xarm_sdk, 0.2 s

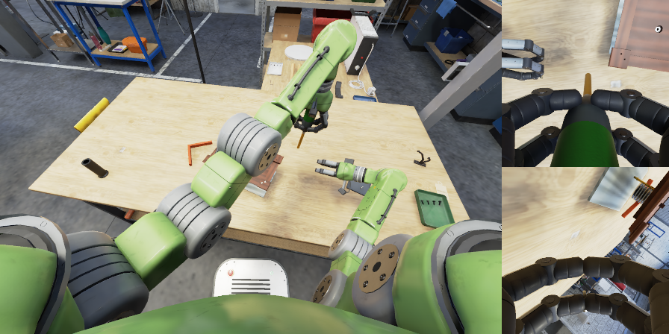R 524 -284 115, 50 74 -44, -30 63 72, 0, tips 18 -7 130, 18 5 129, -18 6 131, -18 -8 130. L 552 -189 319, -1 -2 -100, 33 94 -2, 6, tips 19 11 129, 18 -11 130, -18 -7 129, -18 10 129. Base. Camera 104 -3 753, 54 1 -84, 1 -100 0
right.set_servo_cartesian([524.5, -284.2, 115.3, 121.3, 32.5, 163.9])
right.set_gripper_position(0)
right.move_thumb(18.4, -7.0, 129.8)
right.move_index(18.4, 4.9, 129.5)
right.move_middle(-18.4, 5.8, 130.7)
right.move_ring(-18.4, -7.9, 129.8)
left.set_servo_cartesian([552.4, -189.5, 318.9, -178.9, -0.3, 160.5])
left.set_gripper_position(43)
left.move_thumb(19.1, 11.4, 129.2)
left.move_index(18.4, -11.0, 130.3)
left.move_middle(-18.4, -7.2, 129.2)
left.move_ring(-18.4, 10.4, 129.0)
base.move(0.0, 0.0, 0.0)

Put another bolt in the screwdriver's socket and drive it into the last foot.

right.set_servo_cartesian([533.4, -250.8, 127.9, 117.8, 51.1, 167.7])
right.set_gripper_position(3)
right.move_thumb(18.4, -4.5, 128.1)
right.move_index(18.4, -0.1, 126.7)
right.move_middle(-18.4, -1.2, 126.6)
right.move_ring(-18.4, -1.9, 127.0)
left.set_servo_cartesian([550.9, -193.1, 308.2, -178.4, -0.1, 160.3])
left.set_gripper_position(0)
left.move_thumb(18.4, 1.2, 122.0)
left.move_index(17.4, 13.1, 107.2)
left.move_middle(-19.4, 9.8, 117.2)
left.move_ring(-19.4, -13.6, 108.0)
base.move(0.0, -0.1, 0.0)
